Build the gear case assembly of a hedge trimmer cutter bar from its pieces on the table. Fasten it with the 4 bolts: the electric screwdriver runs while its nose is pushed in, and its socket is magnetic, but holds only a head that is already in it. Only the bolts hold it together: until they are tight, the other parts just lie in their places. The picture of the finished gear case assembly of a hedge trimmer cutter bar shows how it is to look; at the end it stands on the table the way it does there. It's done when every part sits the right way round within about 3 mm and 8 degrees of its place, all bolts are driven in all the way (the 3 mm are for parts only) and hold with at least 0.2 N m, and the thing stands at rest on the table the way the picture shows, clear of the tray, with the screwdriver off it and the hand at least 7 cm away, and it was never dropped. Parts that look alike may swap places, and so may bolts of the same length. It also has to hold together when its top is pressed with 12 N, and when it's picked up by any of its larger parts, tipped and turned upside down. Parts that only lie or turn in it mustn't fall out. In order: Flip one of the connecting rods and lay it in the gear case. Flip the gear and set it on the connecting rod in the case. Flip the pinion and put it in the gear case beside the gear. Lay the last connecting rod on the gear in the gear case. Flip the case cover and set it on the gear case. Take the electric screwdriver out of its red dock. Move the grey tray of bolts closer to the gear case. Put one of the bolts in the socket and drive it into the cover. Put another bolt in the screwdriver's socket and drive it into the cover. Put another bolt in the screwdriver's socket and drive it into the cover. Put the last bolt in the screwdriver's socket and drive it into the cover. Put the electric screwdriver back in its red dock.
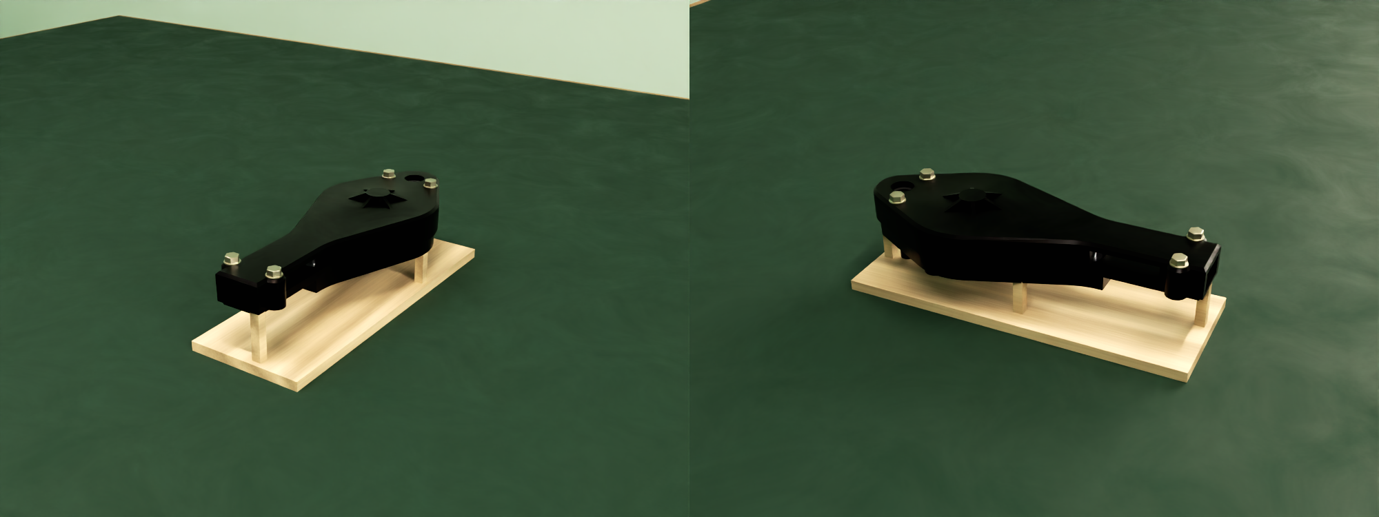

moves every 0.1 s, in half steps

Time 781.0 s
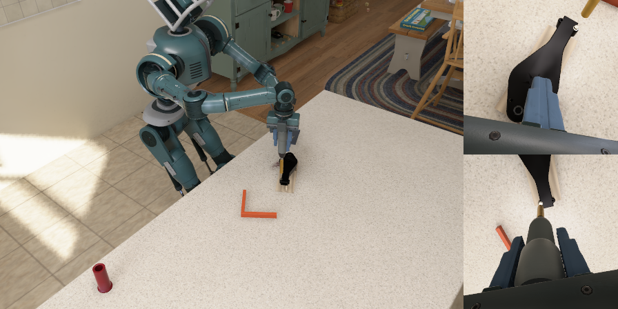C538 R540750576498600500597502476038e464702576 L547780611508578437401501488000e532749718

L517516582536516499507
L517518582537518497500
L516518583537518497504
L517518586537516497500
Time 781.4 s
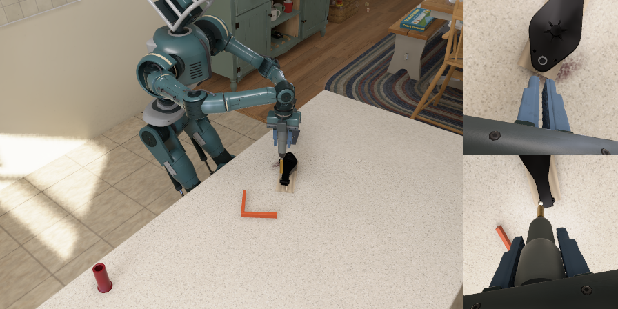C538 R540750576498600500597502476038e464702576 L551782626505589455400504499006e537744724

L517518586536516499500
L519514586536516499500
L521516587537516497503
L521516587537516497500
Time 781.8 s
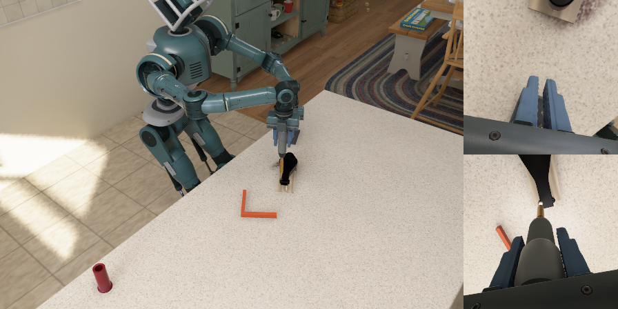C538 R540750576498600500597502476038e464702576 L555786644502598479401505511008e540739728

L519518586536516499500
L519520583534514498500
L514528572530512498500e501502513
L511538554523510498500
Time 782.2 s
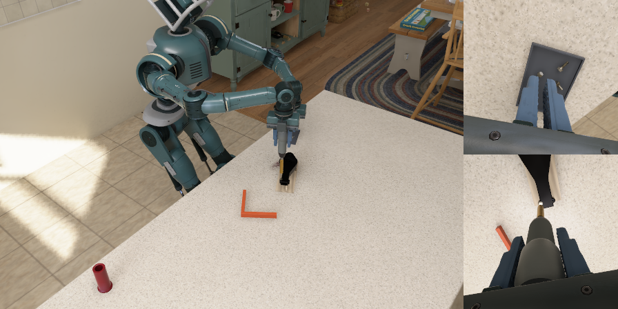C538 R540750576498600500597502476038e464702576 L559790662503600506403502524008e542737732

L506542535514506500505
L504538517507502500500
L501528503
L498514499
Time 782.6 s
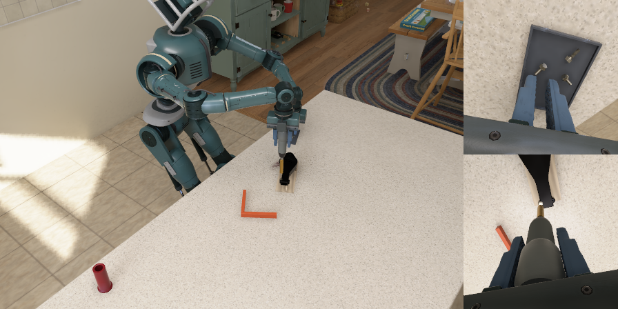C538 R540750576498600500597502476038e465702576 L560797667504599513404500527013e541740732

hold
L500500500
hold
L500500500500500500503
hold
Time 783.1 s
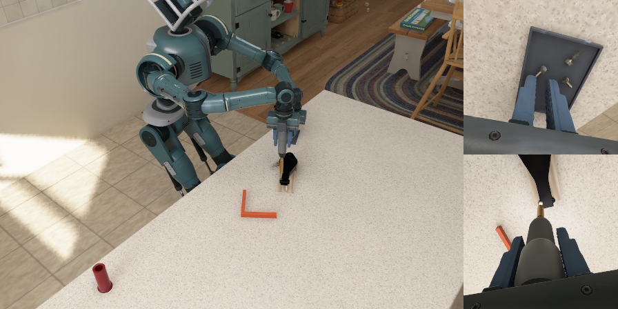C538 R540750576498600500597502476038e465702576 L560799667504599512404500526013e541740732

hold
L500500500500500500494
hold
hold
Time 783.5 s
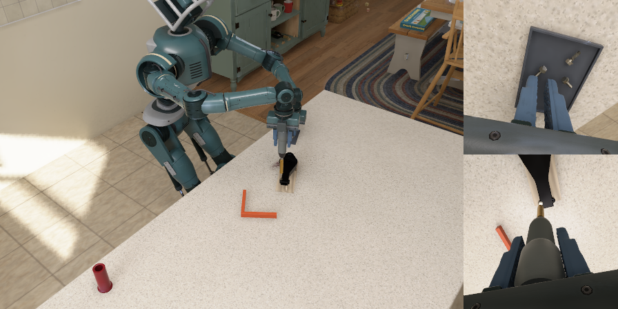C538 R540750576498600500597502476038e465702576 L560799667504599513404500526010e540740732

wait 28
L502502501
L506508499
L506514499502500501500
L503516499
